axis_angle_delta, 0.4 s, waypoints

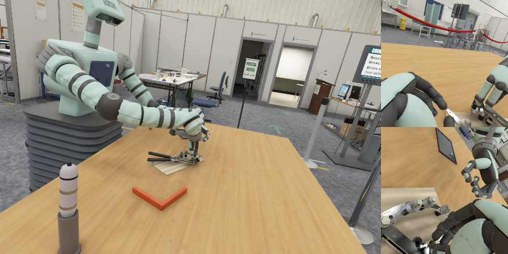R 621 -79 45, 10 -3 -99, 7 100 -2, 4, tips 13 31 104, 20 47 105, 6 48 104. L 615 40 73, -22 -84 -50, -97 25 0, 4, tips 14 -27 91, 15 -52 92, 5 -36 62. Base. Camera 739 -944 449, -16 94 -30, 97 21 14

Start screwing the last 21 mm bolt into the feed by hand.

right position: -0.1 0.0 -0.1; rotation: 0.11 -0.03 -0.99 37.7; gripper: 0.2; thumb: 0.0 0.2 -0.1; index: 0.0 -0.1 0.0; middle: 0.0 0.0 0.0
left position: 0.0 0.0 0.0; gripper: 0.5; thumb: 0.0 0.0 0.0; index: 0.0 0.0 0.0; middle: 0.0 0.0 0.0
base: 0.0 0.0 0.0
